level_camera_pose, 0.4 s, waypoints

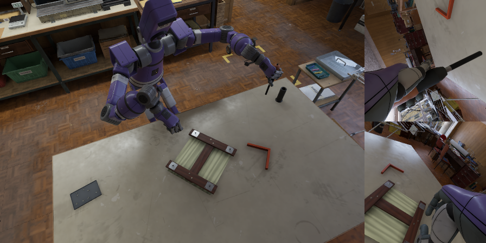R -89 828 593, 0 100 0, 83 0 -56, 11, tips 18 29 106, 18 66 108, 6 43 74, -10 40 66. L 517 815 945, 93 35 8, -4 -12 99, 0, tips 64 -96 79, 21 -40 83, 6 -35 78, -11 -36 75. Base. Camera 1119, -4 79 61, 100 5 0
R478707398500600500583500444011t500500500i500500500m500500500r500500500 L629704486593535508496488599000t500500500i500500500m500500500r500500500 B500500500

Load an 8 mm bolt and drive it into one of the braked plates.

R478707398500600500583500444010r500500499 L609704471593536492513488598000t500500501i500502495m500500493r500500494
